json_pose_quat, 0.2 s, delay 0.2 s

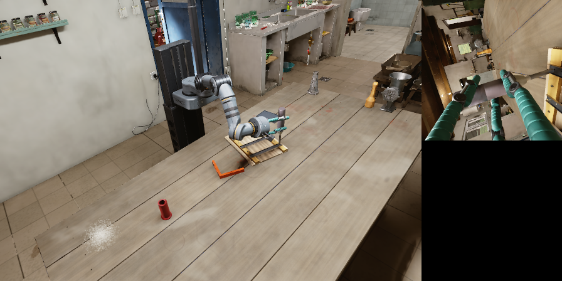R 680 87 936, 19 96 -22, 45 -29 -84, 52. Base. Camera 1296 -894 1657, -64 51 -58, 67 73 -10
{"arm": {"position": [0.680, 0.087, 0.936], "rotation": [0.583, -0.772, -0.127, -0.221], "gripper": 0.052}, "base": [0.000, 0.000, 0.000]}

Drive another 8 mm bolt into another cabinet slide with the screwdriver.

{"arm": {"position": [0.681, 0.087, 0.933], "rotation": [0.584, -0.771, -0.126, -0.220], "gripper": 0.012}}
